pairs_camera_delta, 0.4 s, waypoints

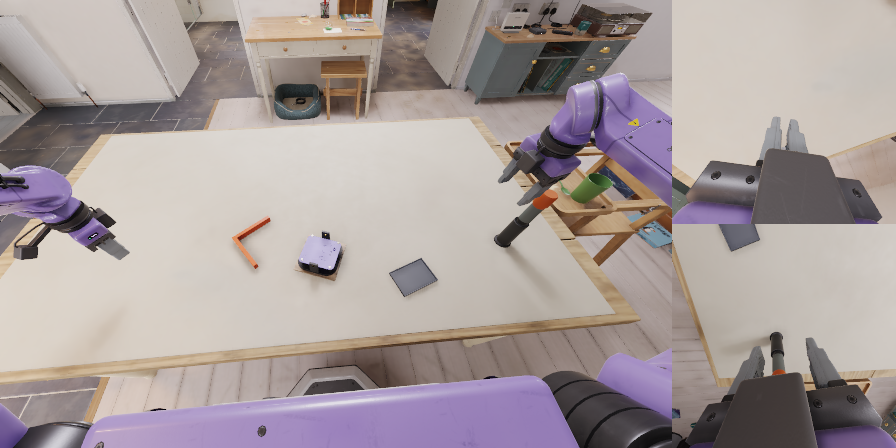R 422 -83 571, 2 52 85, -29 -81 50, 60. L -540 67 603, 0 60 80, 83 45 -34, 12. Base. Camera 652, 0 -59 -80

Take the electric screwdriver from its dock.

R: position x=+101 y=-19 z=-13 rotation rx=-4.5 ry=+5.1 rz=+9.5 grip=-2 | L: position x=+0 y=+0 z=+0 | base forward=+0 left=+0 turn_left=+0.0
